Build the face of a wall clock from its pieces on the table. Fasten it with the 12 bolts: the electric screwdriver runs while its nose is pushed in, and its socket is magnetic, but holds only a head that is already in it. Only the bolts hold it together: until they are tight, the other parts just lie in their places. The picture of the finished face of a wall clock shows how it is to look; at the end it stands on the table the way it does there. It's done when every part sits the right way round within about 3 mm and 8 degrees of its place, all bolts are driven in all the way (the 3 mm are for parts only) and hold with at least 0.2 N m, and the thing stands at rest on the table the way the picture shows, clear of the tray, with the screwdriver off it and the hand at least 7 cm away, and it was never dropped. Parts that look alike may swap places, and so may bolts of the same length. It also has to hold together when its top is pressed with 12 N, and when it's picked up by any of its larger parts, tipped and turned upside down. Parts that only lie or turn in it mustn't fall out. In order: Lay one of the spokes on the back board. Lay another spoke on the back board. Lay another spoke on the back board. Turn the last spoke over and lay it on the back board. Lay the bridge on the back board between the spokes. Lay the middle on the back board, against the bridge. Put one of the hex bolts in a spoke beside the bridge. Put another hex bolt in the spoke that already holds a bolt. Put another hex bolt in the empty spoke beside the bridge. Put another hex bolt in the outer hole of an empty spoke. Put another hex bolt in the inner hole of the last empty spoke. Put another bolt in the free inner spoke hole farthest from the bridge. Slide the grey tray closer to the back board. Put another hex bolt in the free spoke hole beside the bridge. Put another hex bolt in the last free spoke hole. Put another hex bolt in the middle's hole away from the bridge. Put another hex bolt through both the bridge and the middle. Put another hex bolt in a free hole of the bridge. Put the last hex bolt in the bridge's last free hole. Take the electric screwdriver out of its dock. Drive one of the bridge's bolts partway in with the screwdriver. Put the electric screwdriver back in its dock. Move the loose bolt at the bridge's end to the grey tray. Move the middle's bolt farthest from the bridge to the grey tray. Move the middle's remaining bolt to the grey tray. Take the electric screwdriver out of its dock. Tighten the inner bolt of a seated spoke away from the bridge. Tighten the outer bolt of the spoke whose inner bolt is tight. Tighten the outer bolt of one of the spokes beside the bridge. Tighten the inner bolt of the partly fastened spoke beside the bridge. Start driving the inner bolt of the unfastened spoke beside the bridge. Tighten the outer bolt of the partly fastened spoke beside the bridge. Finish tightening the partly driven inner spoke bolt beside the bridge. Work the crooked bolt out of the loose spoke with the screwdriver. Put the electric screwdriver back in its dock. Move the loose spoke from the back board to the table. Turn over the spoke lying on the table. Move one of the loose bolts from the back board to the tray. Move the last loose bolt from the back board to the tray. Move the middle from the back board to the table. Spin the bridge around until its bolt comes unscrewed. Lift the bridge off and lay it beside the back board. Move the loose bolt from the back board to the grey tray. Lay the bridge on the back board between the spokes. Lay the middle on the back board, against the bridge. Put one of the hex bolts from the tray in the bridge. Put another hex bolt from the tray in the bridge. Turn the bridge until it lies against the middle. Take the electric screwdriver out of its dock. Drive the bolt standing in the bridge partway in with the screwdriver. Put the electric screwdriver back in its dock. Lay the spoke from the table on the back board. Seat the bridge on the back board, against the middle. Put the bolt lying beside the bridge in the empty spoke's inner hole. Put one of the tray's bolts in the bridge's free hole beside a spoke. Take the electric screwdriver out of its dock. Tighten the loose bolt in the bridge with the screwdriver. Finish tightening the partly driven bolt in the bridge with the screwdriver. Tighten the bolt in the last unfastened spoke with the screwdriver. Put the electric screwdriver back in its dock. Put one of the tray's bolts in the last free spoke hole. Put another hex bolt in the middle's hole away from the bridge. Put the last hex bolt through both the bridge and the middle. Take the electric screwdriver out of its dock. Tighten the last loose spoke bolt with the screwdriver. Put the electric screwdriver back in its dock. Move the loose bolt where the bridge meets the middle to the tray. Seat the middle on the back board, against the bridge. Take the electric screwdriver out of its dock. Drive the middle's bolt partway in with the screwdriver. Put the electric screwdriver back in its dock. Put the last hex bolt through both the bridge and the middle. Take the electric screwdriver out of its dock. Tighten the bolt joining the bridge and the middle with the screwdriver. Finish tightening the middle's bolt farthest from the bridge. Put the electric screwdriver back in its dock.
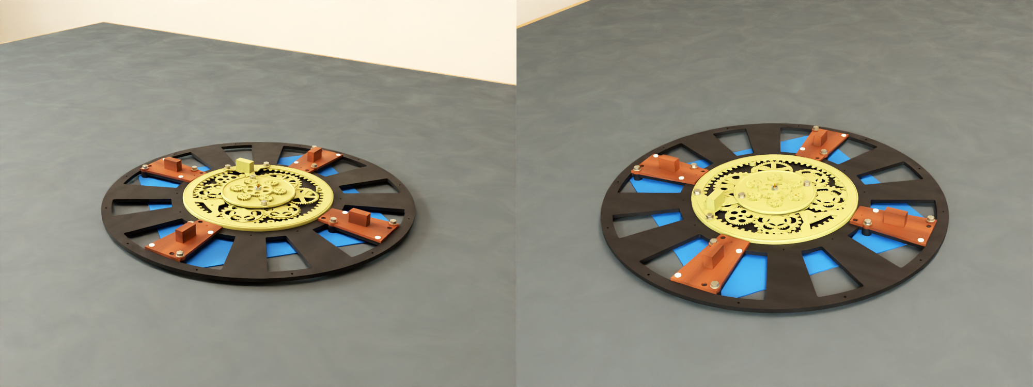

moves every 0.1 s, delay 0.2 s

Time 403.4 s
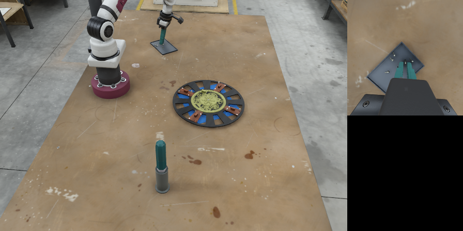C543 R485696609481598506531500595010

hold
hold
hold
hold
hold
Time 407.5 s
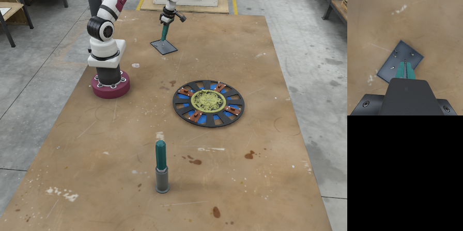C543 R489689606477597509552504585006

R520500478495535511500
R520500479495535511500
R519500480496535512500
R518499480496535512500
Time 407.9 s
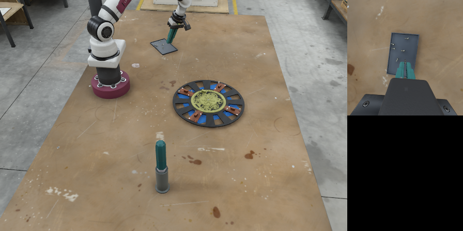C543 R498689596469593517585520549006

R518498480496535513500
R518498480496534513500
R519499480496534514500
R519499480497534514500
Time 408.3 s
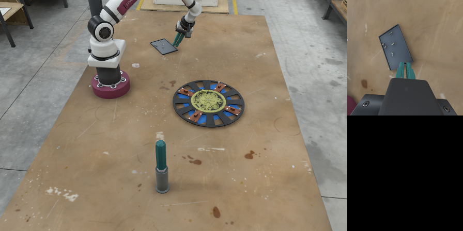C543 R506689588464589530593538499006

R519499480497534515500
R519500480497534515500
R519500479498533516500
R520499477499533516500
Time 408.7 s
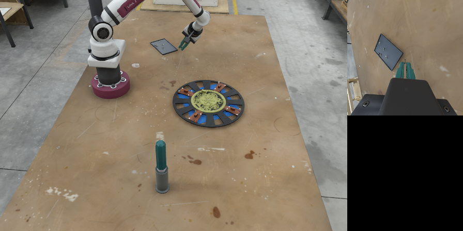C543 R514688579464583543571554455006

R521498476499533516500
R521497476500533517500
R522498475501533517500
R522498473501532518500
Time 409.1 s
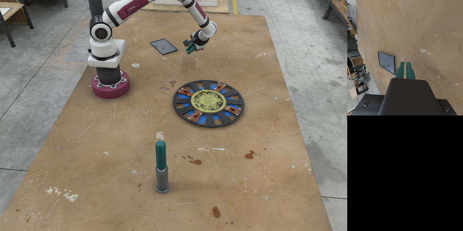C543 R521688570469577556533564431006

R522497472502532518500
R522497471503532518500
R521498470504532519500
R521498467505532519500
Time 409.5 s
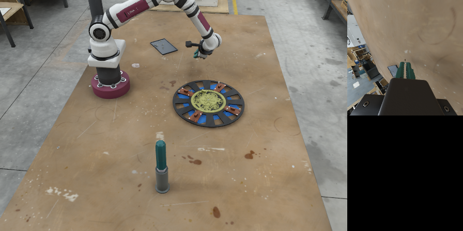C543 R531687558482569570475566429006

R520498465506531519500
R519498463508531519500
R519499461509531519500
R519499459509531518500
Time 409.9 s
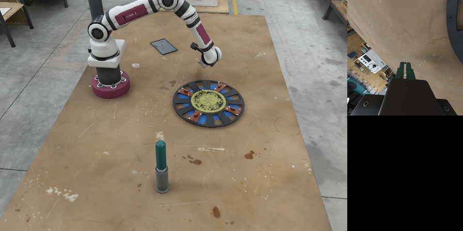C543 R540686544499561580430556456006

R518497458510530518500
R516497456512530518500
R514498453513530518500
R512499453514529517500
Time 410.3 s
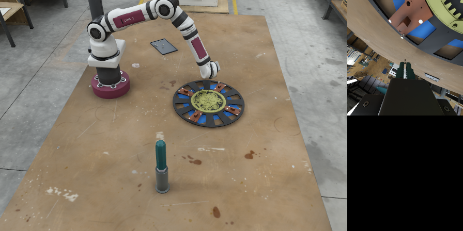C543 R546685530517553583408539494006

R510501454515528515500
R508505460513523512500
R505509473509516508500
R503512486505508505500
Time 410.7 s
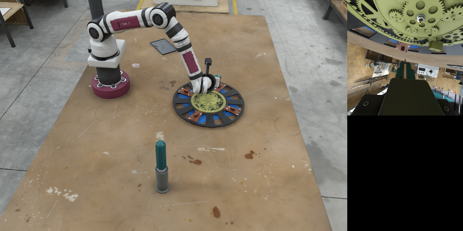C543 R552684511539544581408510539006

R501512495501503502500
R500509499
hold
R500501501500500500500
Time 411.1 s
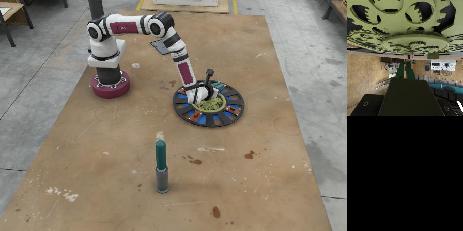C543 R554689501550539577418494557006

hold
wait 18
R500501500
R500503500500497499500
R500504500499496499500
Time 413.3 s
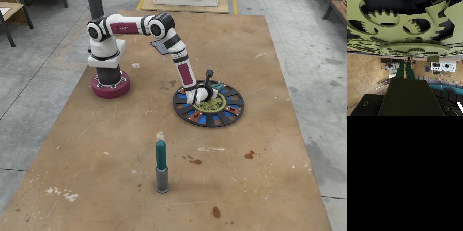C543 R554690501551540577418495557006

R500503499499497499500
hold
hold
hold
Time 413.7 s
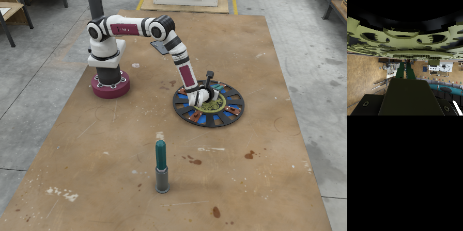C543 R554691501548540578416496554006

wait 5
R500500500502501500500
R500500501503503500500
R500500500503503500500
hold
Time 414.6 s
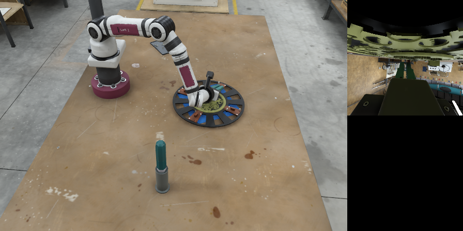C543 R554691501548539578416496554006

hold
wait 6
R500501500
R500502500
R500503500
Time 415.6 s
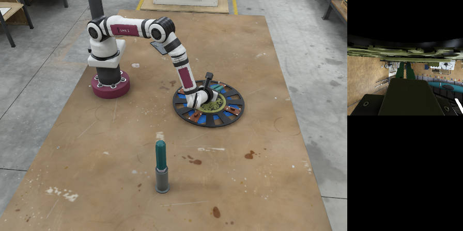C543 R554691501550537578417494556006

R500503500
R500503500
R500503500
hold
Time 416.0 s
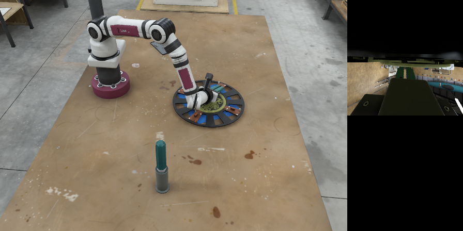C543 R554692501550537578417494556006

R500501500
hold
hold
hold
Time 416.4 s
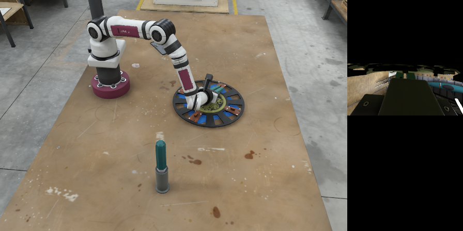C543 R554693501550537578417494556006

hold
hold
hold
hold
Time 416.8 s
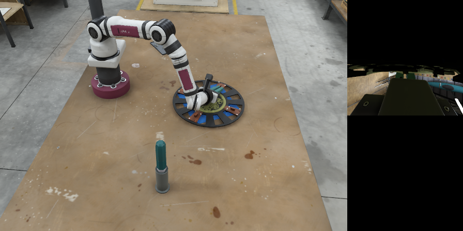C543 R554693501550537578417494556006

hold
hold
hold
R500501501500499501509
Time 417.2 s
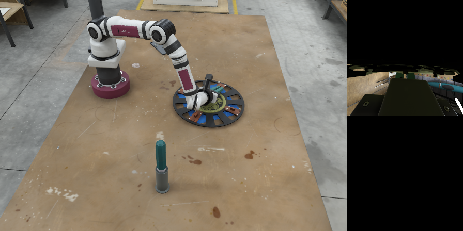C543 R554693501550537578417494556006

hold
R500500501500500500500
hold
R500500500500500500514
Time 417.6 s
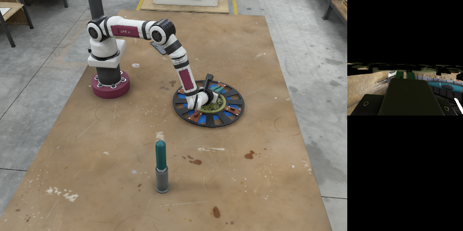C543 R554693501550537579417494555006

R500500500500500500504
R500499500500500500497
R500499500
hold
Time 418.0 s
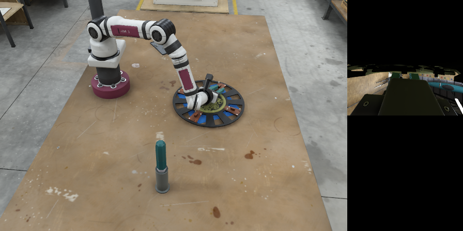C543 R554693501550537578417494556018

R500500500500500500497
hold
hold
R500500500500500500497
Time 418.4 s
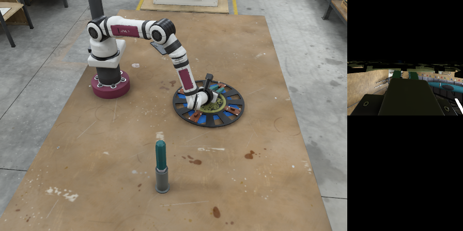C543 R554693501550537578417494556015

R500499500
R500497500
R500494500
R500491500
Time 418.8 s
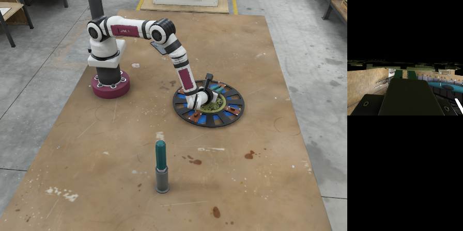C543 R554693501550537578417494556011

R500493500
R500497500
hold
hold
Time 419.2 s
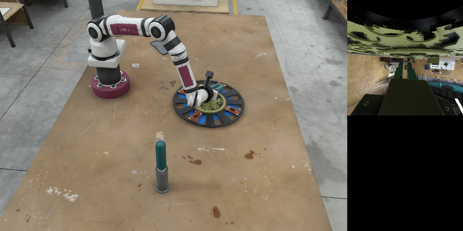C543 R554690501550537578417494556011

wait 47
R500498500
R498494502500499501500
R494491508500495504500
R485491521499489510500
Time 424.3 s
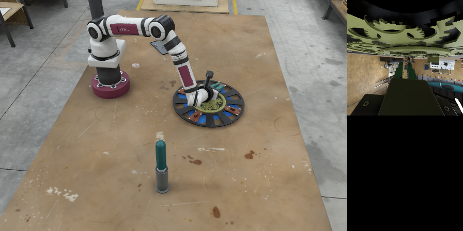C543 R554689501550537578417494556011

R476493533497483516500
R468496542495478520500
R464499546493476523500
R464501547489476523500
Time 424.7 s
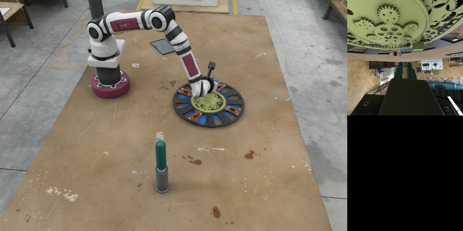C543 R548686509533545583412484544011

R464502546486477521500
R464502545483478519500
R465501542481480516500
R467501539480482512500
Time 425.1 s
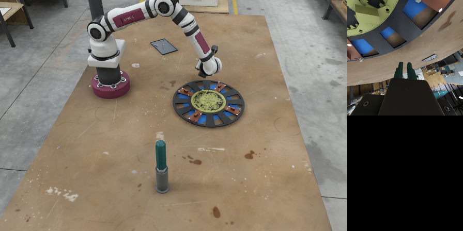C543 R533686527490561578410460519011

R468501537480484509500
R469501535480486506500
R472501534480487503500
R474501534481488500500
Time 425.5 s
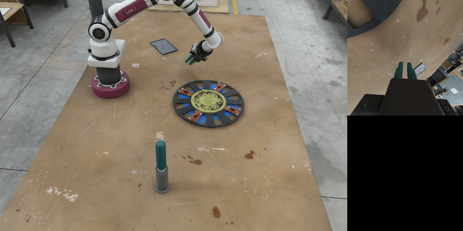C543 R519686544461576552415449510011

R476500534482489497500
R478500533483490495500
R478500533484491493500
R479499534486492491500
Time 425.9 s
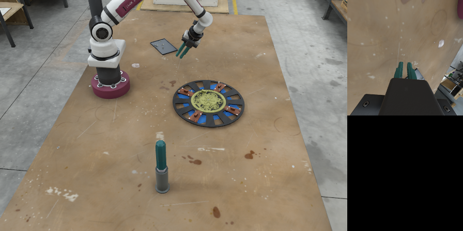C543 R507686559455588517412453510011

R479499534488492489500
R480500534489492488500
R480501534491492486500
R480500536493493485500
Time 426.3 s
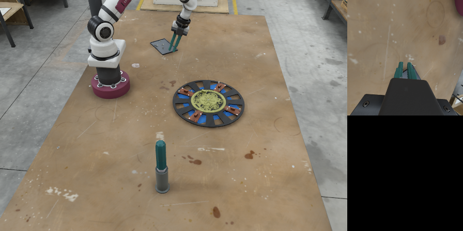C543 R498686574468595493405469506011

R481500536495493485500
R485504532497494486500
R489510524499496489500
R494512513
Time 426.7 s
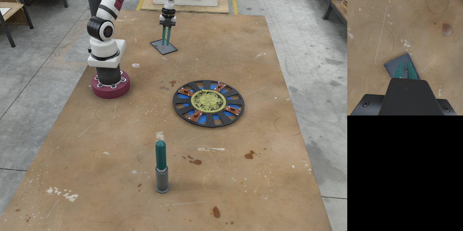C543 R489687588491598481400490498011

R498510504501499498500
R500506501
R500502500
hold
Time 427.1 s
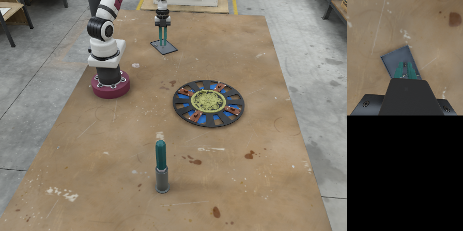C543 R487691593500598480400498495011

hold
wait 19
R500503504
R499507509
R499508509500499499500
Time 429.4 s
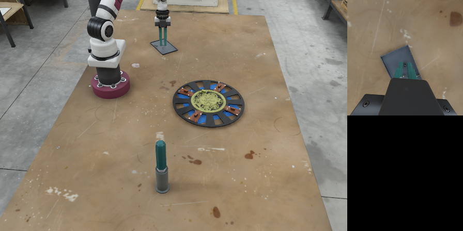C543 R487691593499598481400498495011

R499507506
R500506504
R500506502
R500505500
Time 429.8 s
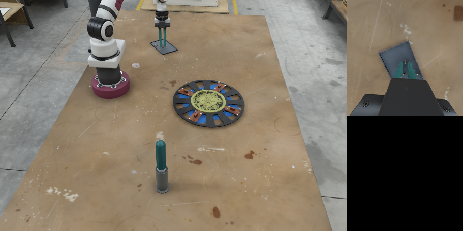C543 R487694596500598480400499494011

R500504500
R500502500
R500501500500500500489
hold
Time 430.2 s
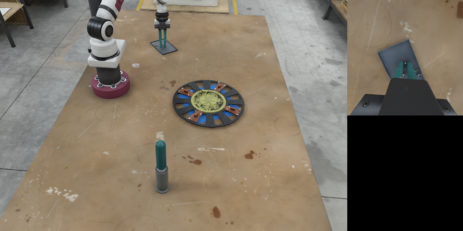C543 R487696596500598480400499494011

hold
hold
hold
hold
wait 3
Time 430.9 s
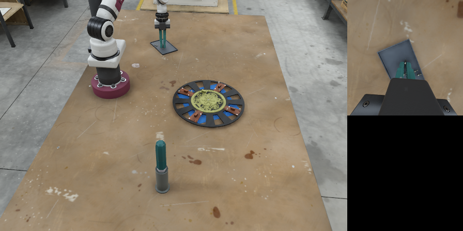C543 R487696596500598480400499494006

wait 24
R500497500
R500492499
R504486495500501502500
R509483487500503504500
R516485476501505508500
R521491465501507511500
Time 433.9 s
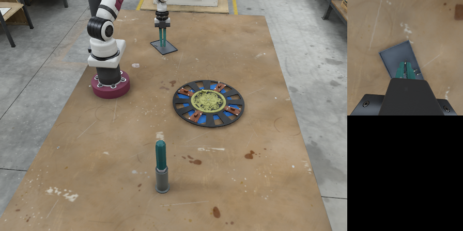C543 R487693596499598481400498494006

R524497458502509513500
R524500455504509514500
R522501455506509514500
R520501457508510513500
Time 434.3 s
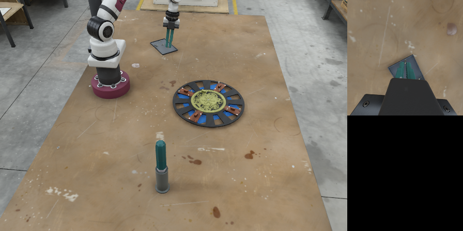C543 R496689583483597484401484504006

R519500459510510511500
R518499460511510510500
R517498460513511508500
R518498460514511506500
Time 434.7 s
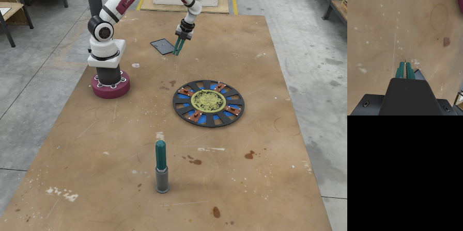C543 R505689565464593500408464514006

R518498460515511504500
R517499461516512502500
R517499461517513500500
R518498460517513497500
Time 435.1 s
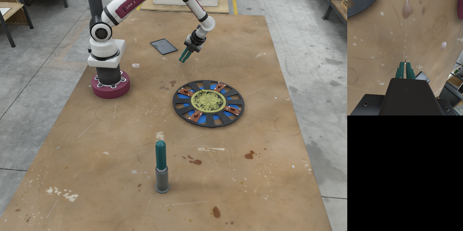C543 R512688550457587522414452519006

R518497459516513494500
R517498457515514492500
R516499454515515491500
R514499452514516489500
